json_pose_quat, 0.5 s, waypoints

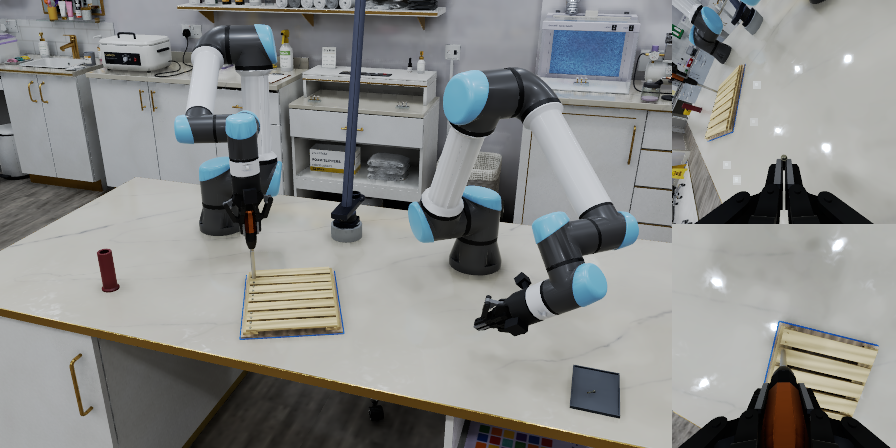R 387 -136 184, 1 2 -100, -62 78 1, 30. L 512 509 89, -27 -72 -64, -30 69 -66, 2. Camera 1807 642 905, -85 -32 -41, -34 94 -2
{"right": {"position": [0.387, -0.136, 0.184], "rotation": [0.008, -0.328, 0.945, 0.008], "gripper": 0.030}, "left": {"position": [0.512, 0.509, 0.089], "rotation": [0.187, 0.087, -0.901, 0.383], "gripper": 0.002}}

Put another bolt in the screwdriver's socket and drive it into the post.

{"right": {"position": [0.386, -0.136, 0.180], "rotation": [0.011, -0.328, 0.945, 0.007], "gripper": 0.021}, "left": {"position": [0.497, 0.386, 0.094], "rotation": [0.404, 0.318, -0.731, 0.449], "gripper": 0.000}}
